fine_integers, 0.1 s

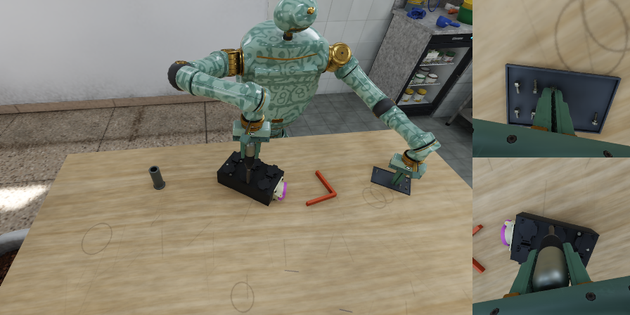R 562 -214 228, 3 -1 -100, -17 -99 0, 34. L 576 402 15, 0 0 -100, -66 -76 0, 3. Base. Camera 1116 -328 797, -69 8 -72, 12 99 1
56154,-21412,22827,31265,-2613,449,3442,57637,40237,1502,-29400,10975,11,301,0,0,0

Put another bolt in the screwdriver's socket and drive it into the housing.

56084,-21453,22369,31300,-2616,406,2444,57673,40233,1437,-29399,10977,16,434,1,-1,0
